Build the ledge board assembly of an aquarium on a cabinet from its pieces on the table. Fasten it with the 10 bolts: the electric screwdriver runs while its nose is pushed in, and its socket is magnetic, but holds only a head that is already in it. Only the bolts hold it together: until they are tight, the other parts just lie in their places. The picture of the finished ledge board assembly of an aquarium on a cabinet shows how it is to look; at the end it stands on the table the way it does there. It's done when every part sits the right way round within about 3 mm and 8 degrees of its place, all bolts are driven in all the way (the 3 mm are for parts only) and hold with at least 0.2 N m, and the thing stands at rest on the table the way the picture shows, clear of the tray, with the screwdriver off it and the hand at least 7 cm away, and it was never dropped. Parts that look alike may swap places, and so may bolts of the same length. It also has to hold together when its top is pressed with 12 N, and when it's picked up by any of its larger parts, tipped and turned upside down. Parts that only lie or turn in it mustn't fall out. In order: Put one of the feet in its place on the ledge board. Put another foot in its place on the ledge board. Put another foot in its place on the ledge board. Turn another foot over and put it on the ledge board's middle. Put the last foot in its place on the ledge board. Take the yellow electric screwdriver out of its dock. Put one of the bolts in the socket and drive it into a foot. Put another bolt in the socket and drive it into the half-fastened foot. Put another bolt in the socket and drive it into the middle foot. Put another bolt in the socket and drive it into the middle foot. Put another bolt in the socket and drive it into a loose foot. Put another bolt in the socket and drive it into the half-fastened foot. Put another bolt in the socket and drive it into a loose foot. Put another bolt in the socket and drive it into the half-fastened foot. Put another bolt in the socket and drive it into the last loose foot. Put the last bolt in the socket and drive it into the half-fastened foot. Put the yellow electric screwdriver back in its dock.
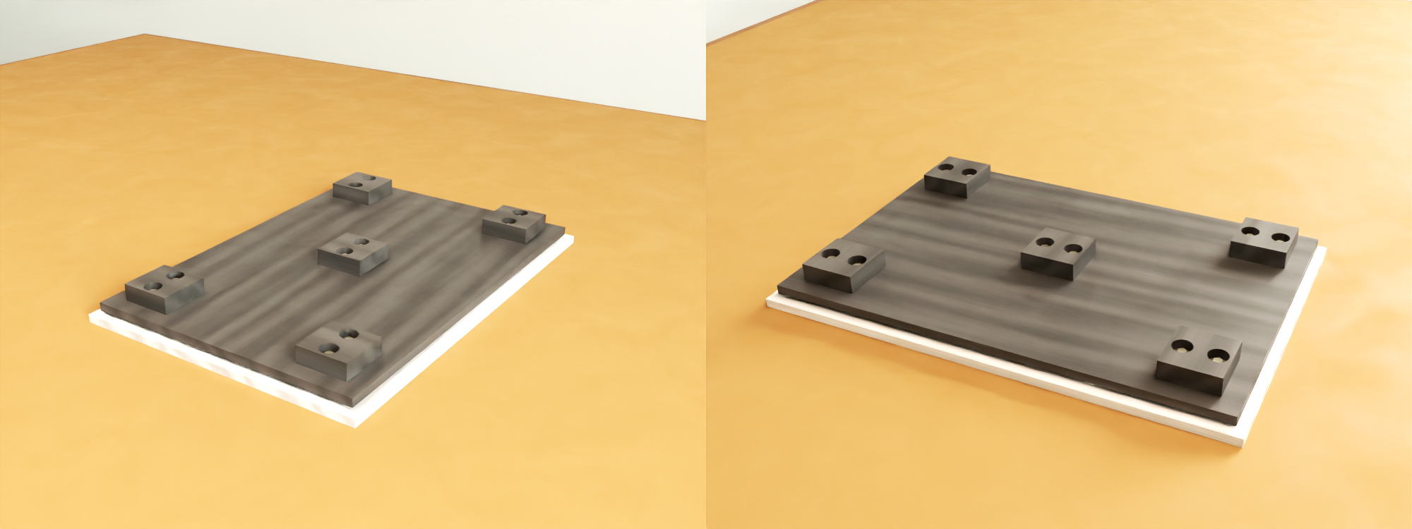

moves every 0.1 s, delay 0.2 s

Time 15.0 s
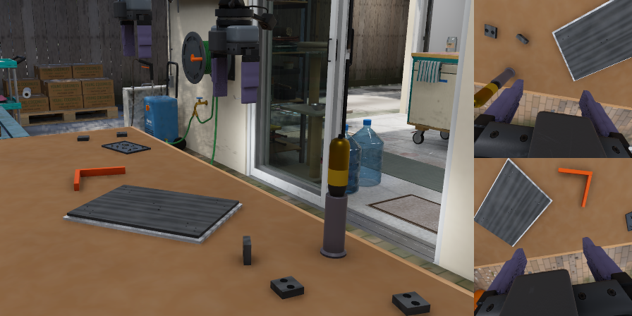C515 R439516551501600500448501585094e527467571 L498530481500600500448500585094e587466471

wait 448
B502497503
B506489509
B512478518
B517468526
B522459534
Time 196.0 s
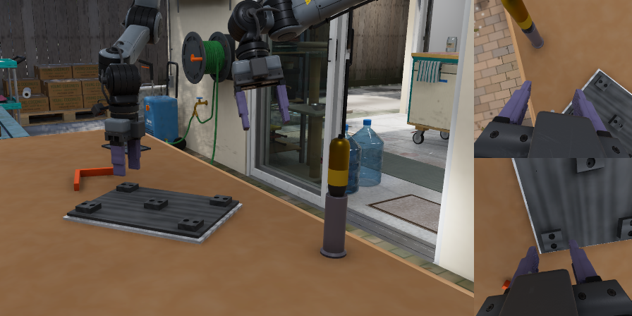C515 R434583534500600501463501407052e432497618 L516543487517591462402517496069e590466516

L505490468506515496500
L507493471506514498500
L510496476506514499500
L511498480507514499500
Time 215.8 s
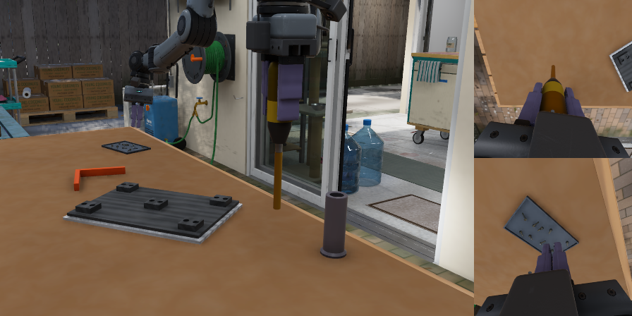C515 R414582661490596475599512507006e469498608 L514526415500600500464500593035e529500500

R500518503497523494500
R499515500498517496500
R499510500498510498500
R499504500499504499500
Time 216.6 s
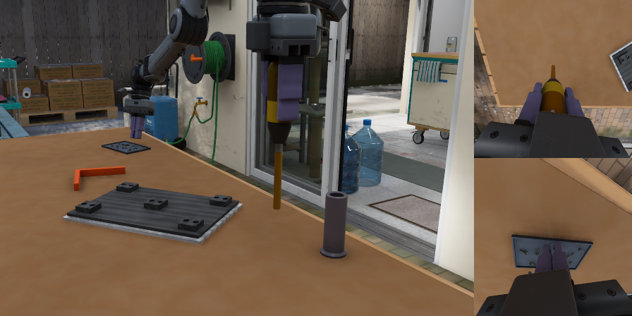C515 R413591663489595472593500462006e465498612 L514526415500600500464500593035e529500500

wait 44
R500501498
R498501493
R496502488
R493503484
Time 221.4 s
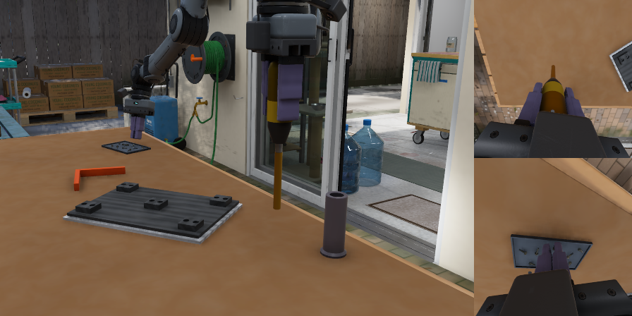C515 R413592662489595472593500462006e465498611 L514526415500600500464500593035e529500500

R493503484500501500500
R495504487
R497505491
R498505496
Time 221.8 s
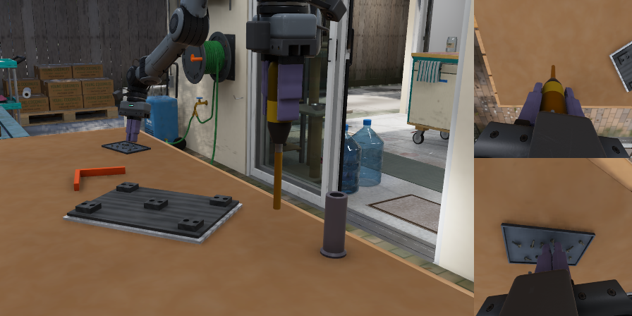C515 R410593655489595472592500462006e466498608 L514526415500600500464500593035e529500500

R499505499
R500504500
hold
R501501499
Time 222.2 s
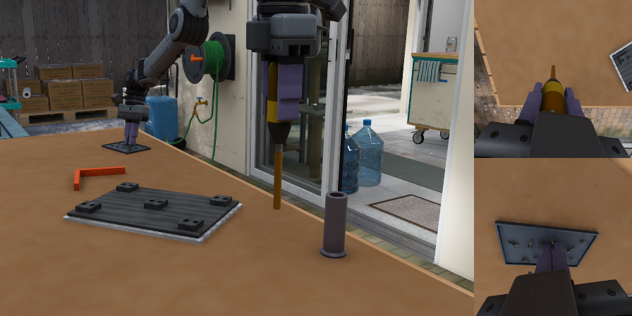C515 R410595655489595472592500462006e465498609 L514526415500600500464500593035e529500500

R501502499
hold
R500502500
hold
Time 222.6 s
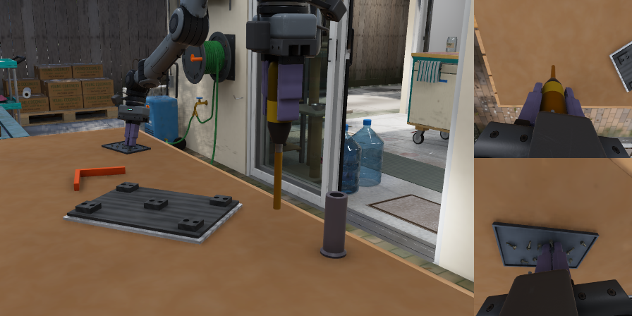C515 R410596655489595472592500462006e466498609 L514526415500600500464500593035e529500500

R500502499
R500502499501500500494
hold
hold
hold
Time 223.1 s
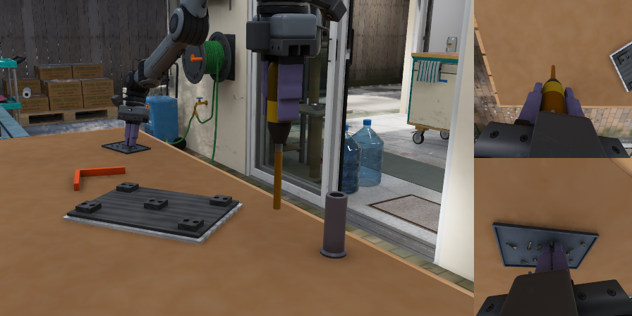C515 R410596655489596473592500462006e466498609 L514526415500600500464500593035e529500500

hold
R500502499
hold
hold
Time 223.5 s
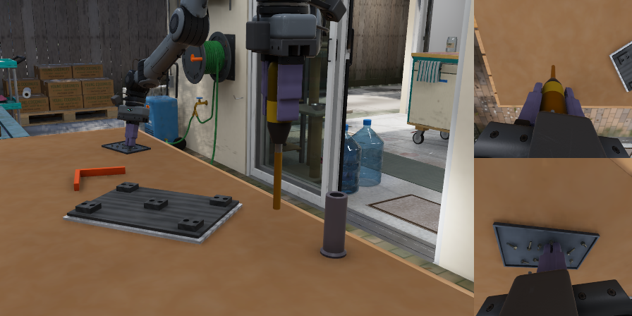C515 R410596655489596473592500462002e466498609 L514526415500600500464500593035e529500500

hold
hold
hold
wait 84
Re504501505
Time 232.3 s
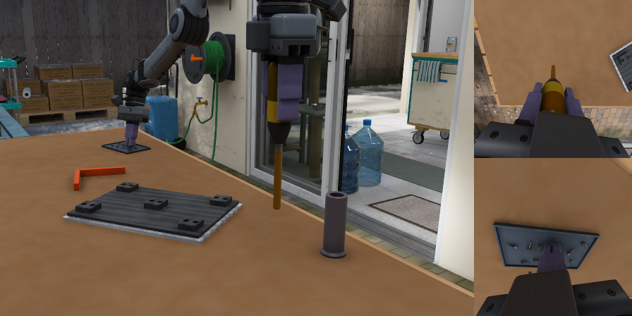C515 R410596655489596473592500462002e466498609 L514526415500600500464500593035e529500500

Re508502510
Re509502512
Re509502514
Re509502516
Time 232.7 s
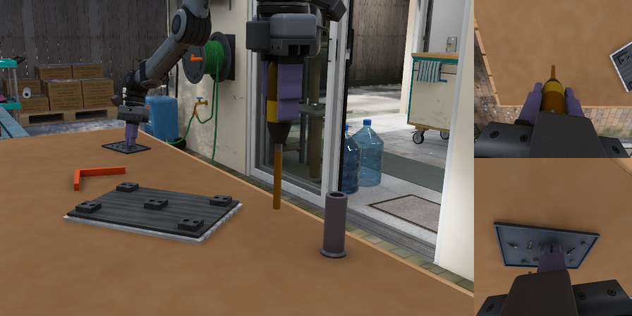C515 R410596655489596473592500462002e469498612 L514526415500600500464500593035e529499500

Re509501517
R502496500 L496499502499503500500
R502488500500499500500e504501499 L489499507498507499500
R499476499501494502500 L479499514496514498500
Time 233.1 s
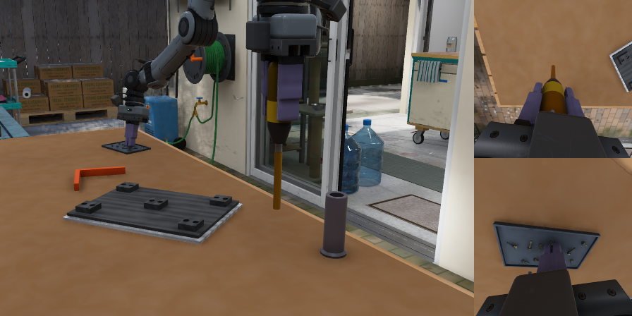C515 R410595655489596473592500462002e472499617 L513526415500600500466500594035e529499500

R499465499503487503500 L470500521493520497500
R499468486505481504500e511500485 L464501526492525497500
R498481468506476504500 L461502527493527497500
R499493455506474504500 L464501531494528496500
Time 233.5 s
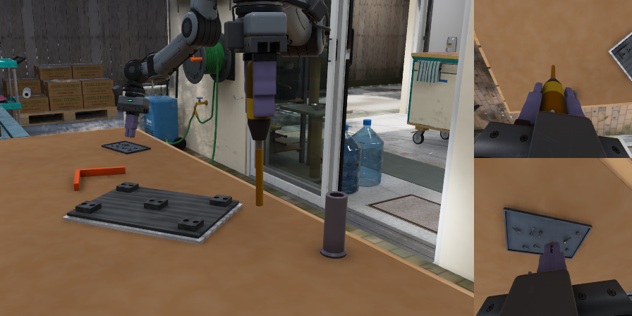C515 R410582653489597476598506479002e476499611 L501527424503599490494510599035e535499509

R498499450506474504500 L470499536495529495500
R498501451505474504500 L480500543497529495500
R497500451504474504500 L489502549500528495500
R497499450504474505500 L493502552502528496500
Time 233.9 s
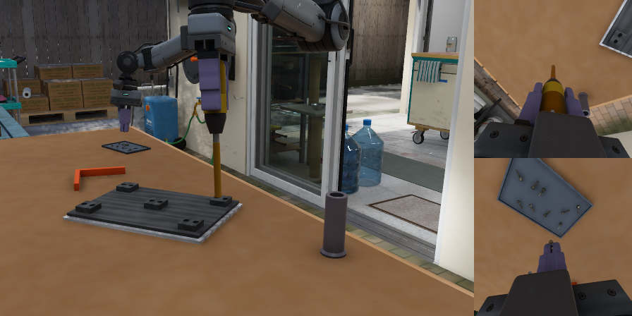C515 R409581635492598482598511515002e489499610 L488527438504598481533517593035e548496513

R497499451503475505500 L494502553504528496500
R496499451502475504500e504500517 L495502552505528496500
R494498449501475504500 L494503551506528497500
R494498449500474504500 L493504552507528498500
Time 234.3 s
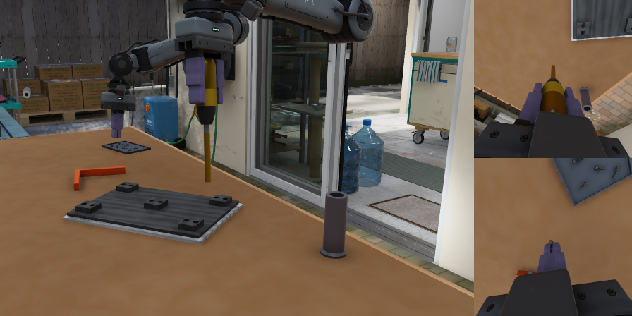C515 R407580610492598485581515556002e494499617 L485529464502599484573509567035e559491519

R495500449499474504500 L494503553508528498500
R497500449499474504500 L493504551508526499500
R498499448499475504500 L489506547508522499500
R498498447499475505500 L488507536506516499500
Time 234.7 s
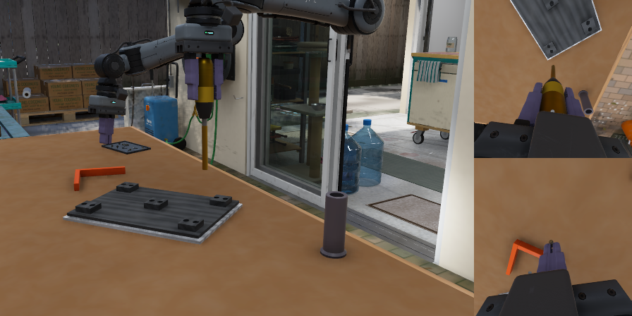C515 R404580590493598482556519581002e489499620 L483530485501600492593502536035e563487526

R497497447498475505500 L487507522504510500500
R501497448496474506500e478500497 L491505511
R507496449494473507500 L496502504
R519496455492474509500 L500500501500501500500
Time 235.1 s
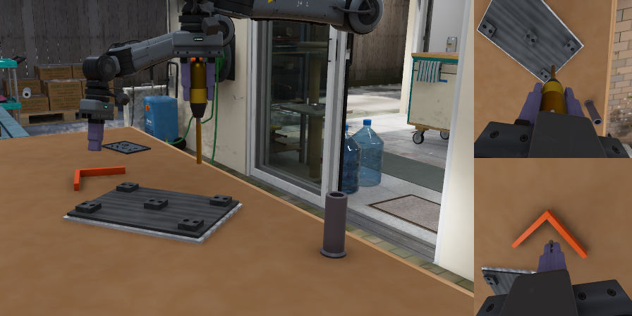C515 R403579566493597477519524595002e480499620 L478533498501600500599499516035e561488526

R531498462490475510500
R539499469490476511500
R542499470489476512500
R543498470489477513500
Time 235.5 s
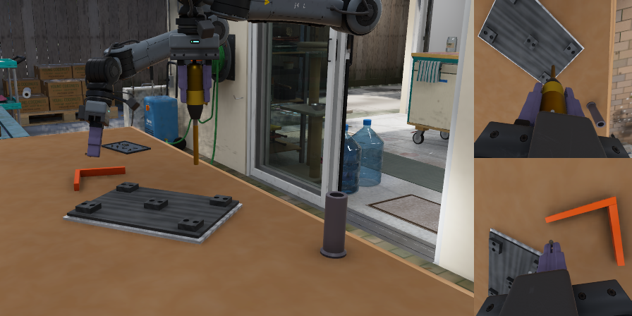C515 R413578547492593463476534591002e481499625 L478534499501600500599499515035e561488526

R544497469489478514500
R544498469489479515500
R544498470488480517500
R543496471487481518500
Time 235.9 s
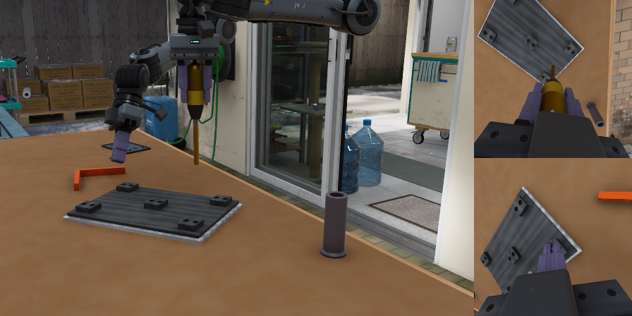C515 R435577531489582443436538567002e486498632 L478534499501600500599499515035e561488526

R543494470486481519500
R543494470486482520500
R545494470486482520500
R542497469487483519500
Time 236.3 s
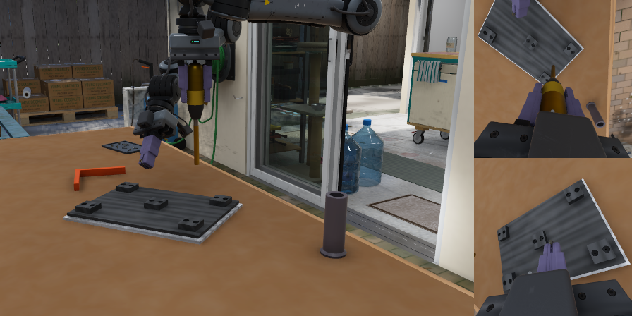C515 R454574517487564424411525537002e490497634 L478534499501600500599499515035e561488526

R534501467488485518500
R522504470491489514500
R509506477494494508500
R501505486497497504500
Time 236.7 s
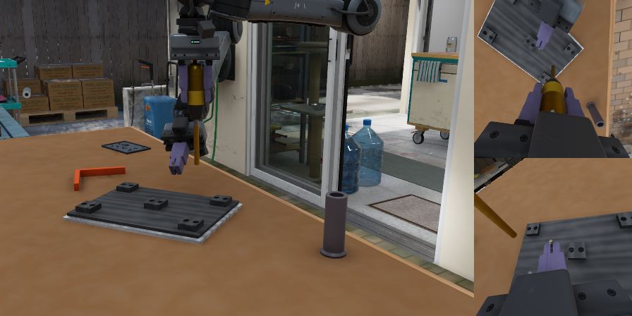C515 R469574505490548413401506514002e489499626 L478534499501600500599500515035e561488526

L499499500
R500501500
hold
hold
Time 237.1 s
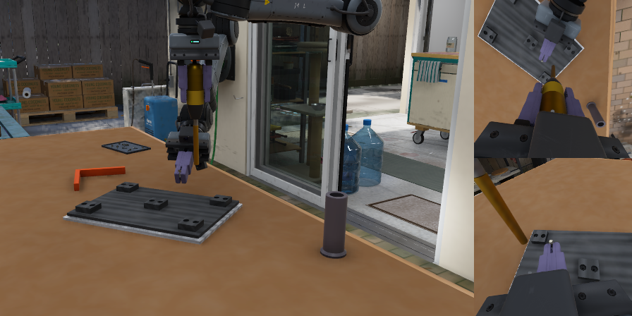C515 R469576499491544411401500510002e488499622 L478534499500600500599500515035e561488526

hold
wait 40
L498499500
L493500501500503500500
L486501502500506500500
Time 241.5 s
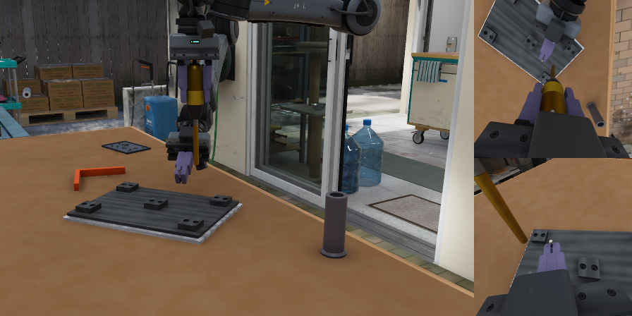C515 R470576500491544411401501510002e488499622 L477534499500600500599500515035e561489526

L481502501500508500500
L481503500500509500500
L488504500500506501500
L495505500
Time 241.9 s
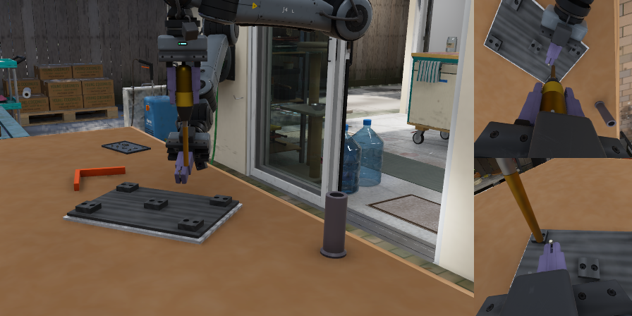C515 R469576500491544411401501510002e488499622 L470535500501600500600499504035e554492524

R501499500 L501504500
hold
R500500500 L500500501
L499500501
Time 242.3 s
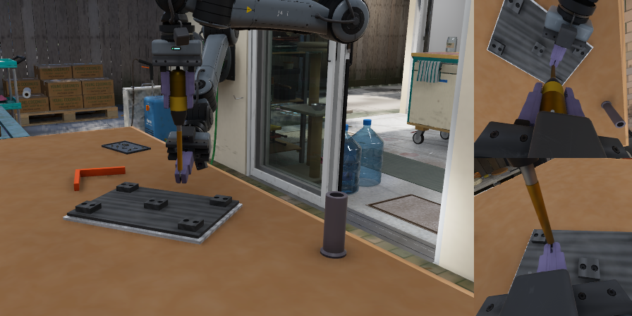C515 R470576500491544411401501510002e488499622 L469537500500600500600500502035e554492522

L498500499
L498499498
L499499497501500500500
L501499497
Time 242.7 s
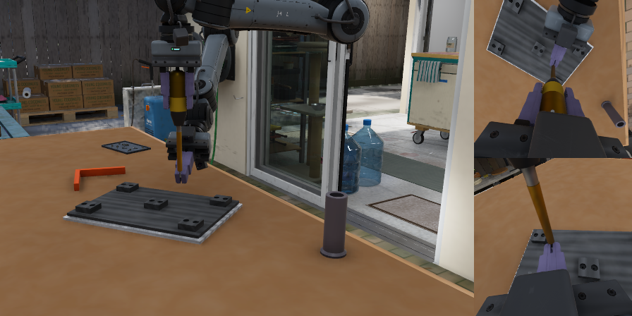C515 R469575499491544411401501510002e488499622 L469537499500600500600500502035e553493522

L502500499500501500500
L502500500499503500500
L502499501499503500500
L501499502
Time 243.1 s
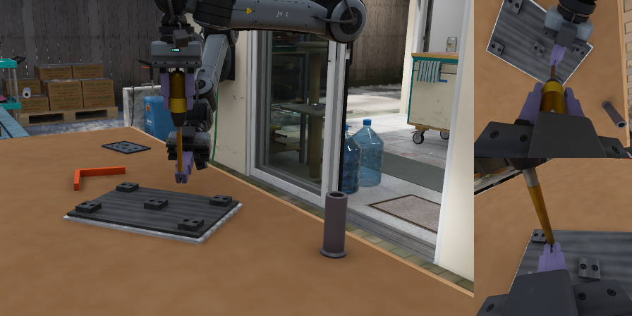C515 R470576500491544411401501510002e488499622 L469538499500600501600500500035e553492523

L500500501
L499500500500498499500
L499500499500496499500
L500500499500496500500
